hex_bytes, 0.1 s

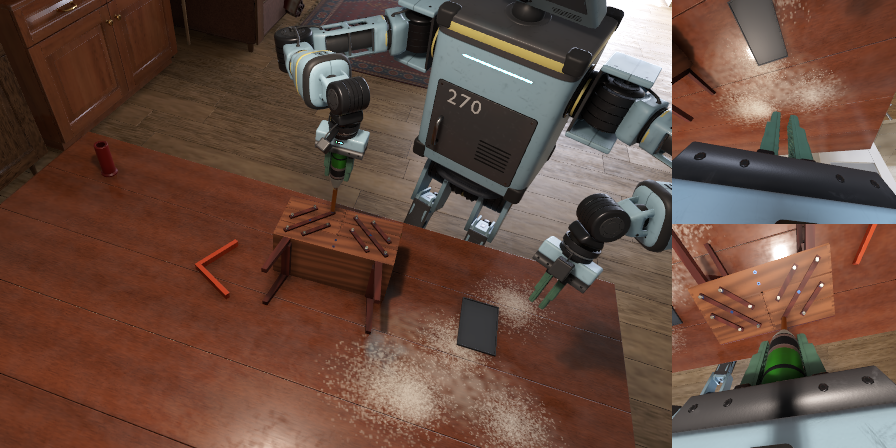R 73 729 856, 0 100 1, -96 -1 29, 37. L 493 767 551, -25 94 -24, 68 -1 -73, 12. Base. Camera 1019, 7 73 69, 100 -9 0

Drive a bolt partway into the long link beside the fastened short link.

800800800800800800FFE800800800800800800E40800800800
